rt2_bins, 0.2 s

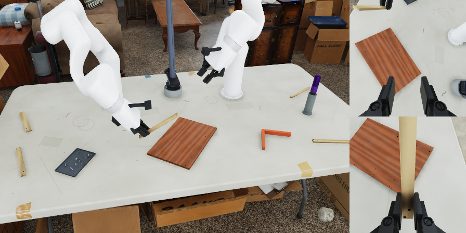R 514 -213 152, 0 60 -80, 99 -13 -9, 17. L 376 71 298, -1 -63 -78, -93 -28 23, 40. Camera 1471 -265 861, -81 15 -56, 18 98 0

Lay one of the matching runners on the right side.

0 118 136 136 141 161 92 254 128 123 121 115 160 162 139
